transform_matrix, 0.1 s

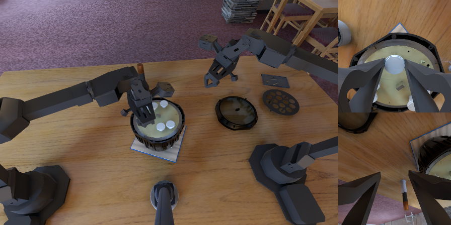R 332 -205 254, 25 24 -94, -71 71 -1, 45. L 224 52 190, 0 0 -100, 93 36 0, 31. Head -6 54. Camera -87 -8 659, 59 -6 -81, -10 -99 0
right matrix: -0.664 -0.706 0.248 0.332 -0.664 0.708 0.239 -0.205 -0.344 -0.006 -0.939 0.254; gripper: 0.045
left matrix: -0.356 0.935 0.000 0.224 0.935 0.356 -0.001 0.052 -0.001 0.000 -1.000 0.190; gripper: 0.031
head: -0.104 0.942

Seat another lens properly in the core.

left matrix: -0.360 0.933 -0.002 0.227 0.933 0.360 0.005 0.055 0.005 0.000 -1.000 0.194
